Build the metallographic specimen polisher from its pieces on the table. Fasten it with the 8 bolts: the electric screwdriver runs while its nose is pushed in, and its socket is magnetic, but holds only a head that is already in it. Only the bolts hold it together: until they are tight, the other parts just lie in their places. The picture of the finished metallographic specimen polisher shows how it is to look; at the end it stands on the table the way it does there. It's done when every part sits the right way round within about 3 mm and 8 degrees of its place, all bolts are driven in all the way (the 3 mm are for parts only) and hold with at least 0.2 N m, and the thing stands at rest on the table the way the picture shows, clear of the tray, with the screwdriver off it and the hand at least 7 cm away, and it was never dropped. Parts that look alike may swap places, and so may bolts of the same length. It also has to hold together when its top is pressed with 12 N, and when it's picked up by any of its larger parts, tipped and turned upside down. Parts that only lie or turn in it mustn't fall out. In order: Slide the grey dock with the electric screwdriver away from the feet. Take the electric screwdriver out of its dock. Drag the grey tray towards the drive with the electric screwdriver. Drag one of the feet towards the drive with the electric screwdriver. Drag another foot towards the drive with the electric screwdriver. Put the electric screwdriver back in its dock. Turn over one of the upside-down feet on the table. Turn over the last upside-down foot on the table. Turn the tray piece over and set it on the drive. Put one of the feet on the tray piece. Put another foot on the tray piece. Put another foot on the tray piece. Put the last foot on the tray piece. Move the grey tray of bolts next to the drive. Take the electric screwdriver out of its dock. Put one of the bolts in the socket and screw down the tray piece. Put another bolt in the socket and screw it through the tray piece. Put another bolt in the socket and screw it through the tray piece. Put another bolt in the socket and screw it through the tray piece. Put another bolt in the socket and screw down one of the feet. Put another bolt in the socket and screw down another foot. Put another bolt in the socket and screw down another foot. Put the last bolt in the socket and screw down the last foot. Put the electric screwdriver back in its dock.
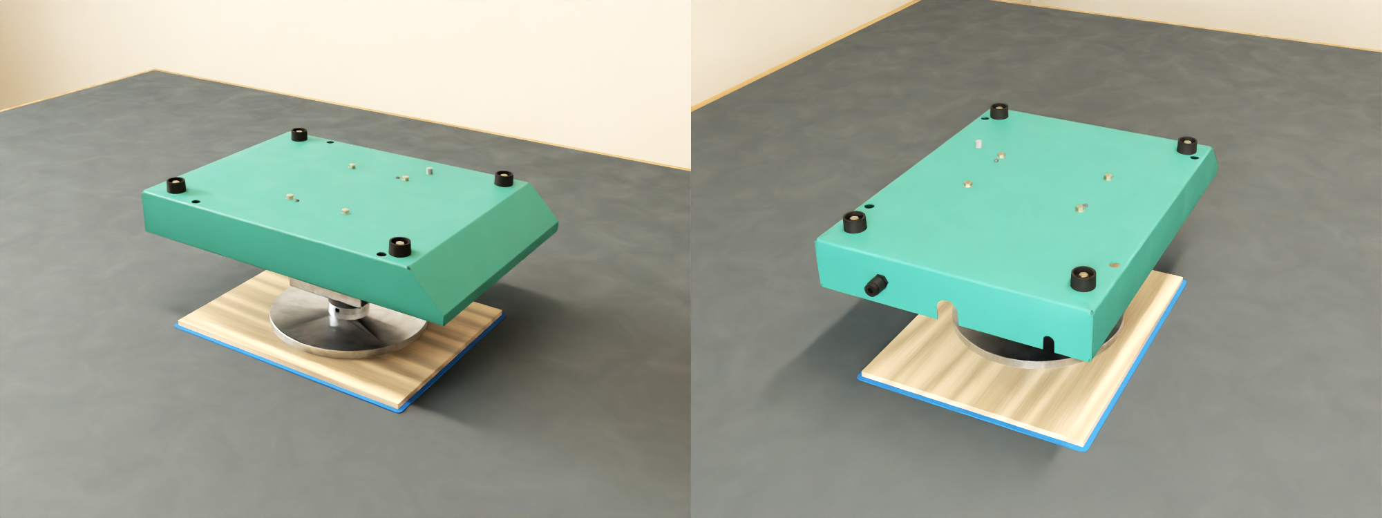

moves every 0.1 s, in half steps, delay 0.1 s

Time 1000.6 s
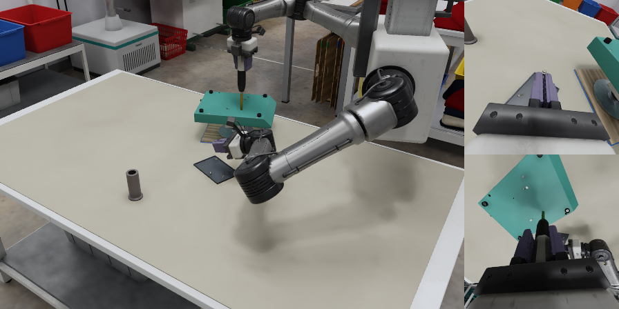C532 R512653638506599509583500444028e567610692 L486703583413526543543496590002e518668485

L497508497503506514500
R500510500 L499502498502502506500
hold
R501510497
L500500500
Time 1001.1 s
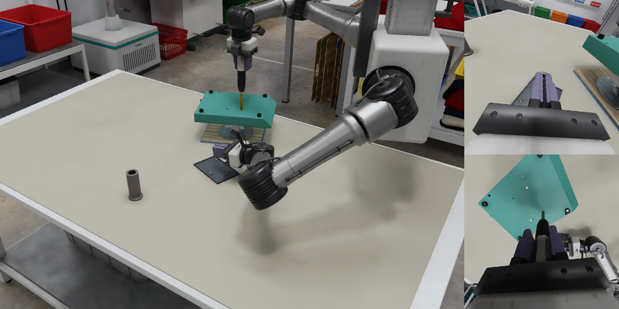C532 R512653638507599509583500444028e566611692 L486705582413514548549500587002e519670484

hold
hold
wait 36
R500506500
R500500500
R502492499
